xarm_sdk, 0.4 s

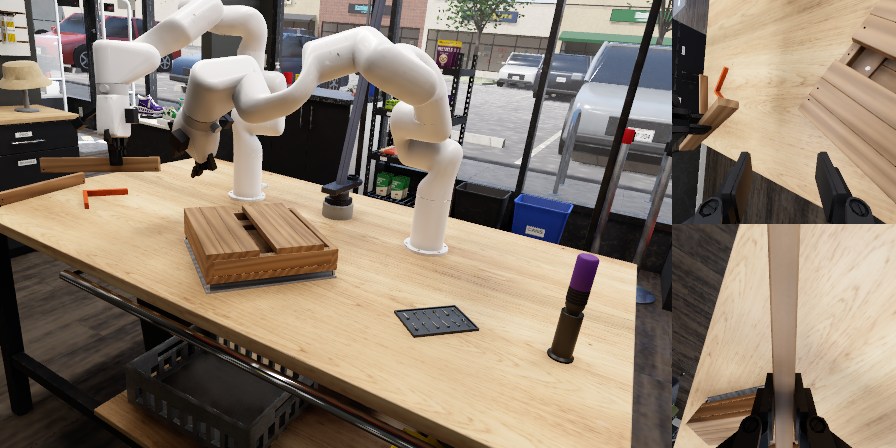R 526 -369 203, 11 17 -98, -85 -49 -18, 15. L 530 -110 243, -32 -57 -75, -10 81 -57, 57. Camera 1324 738 522, -82 -46 -34, -51 85 9
right.set_servo_cartesian([526.0, -369.4, 202.9, -169.5, 5.4, -58.8])
right.set_gripper_position(144)
left.set_servo_cartesian([529.7, -109.9, 242.8, -142.7, -18.5, 173.7])
left.set_gripper_position(548)

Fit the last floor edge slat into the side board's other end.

right.set_servo_cartesian([473.2, -303.9, 226.0, -164.1, 4.9, -48.2])
right.set_gripper_position(0)
left.set_servo_cartesian([511.9, -153.7, 265.6, -123.0, -7.9, 155.6])
left.set_gripper_position(547)
